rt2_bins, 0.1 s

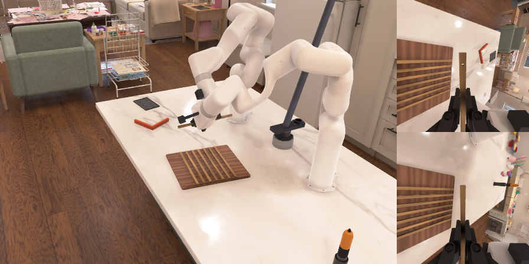R 384 -14 1004, 0 71 -71, 0 71 71, 6. L 493 16 1004, 0 -71 -71, 0 -71 71, 9. Camera 1141 1253 1740, -41 -77 -49, -89 46 2

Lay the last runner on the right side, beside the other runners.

0 128 128 128 128 128 128 191 128 128 128 128 128 128 254
